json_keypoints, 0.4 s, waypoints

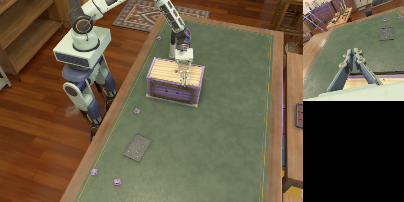R 601 -25 974, 27 -86 -44, -96 -25 -10, 6. Base. Camera 738 -1001 2000, -20 60 -77, 95 31 -1
{"arm": {"points": [567.9, 78.4, 1026.8, 613.2, -21.2, 975.8, 588.0, -27.8, 973.1]}, "base": [0.0, 0.0, 0.000]}

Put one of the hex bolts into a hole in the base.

{"arm": {"points": [593.6, 144.1, 993.0, 639.1, 37.4, 960.6, 620.1, 31.2, 960.3]}, "base": [-0.1, 0.2, 0.000]}
